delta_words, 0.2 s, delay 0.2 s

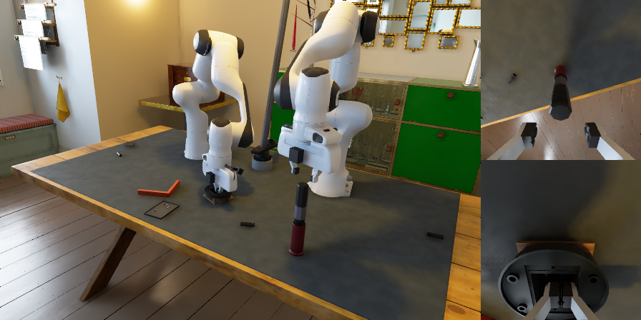R -70 597 1241, -2 100 0, 57 2 -82, 4. L 190 373 893, 0 100 0, 60 0 -80, 56. Camera 633, 1 35 94, 100 -3 0

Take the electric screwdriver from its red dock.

R up 35 tipaway 0 open 3 L right 0
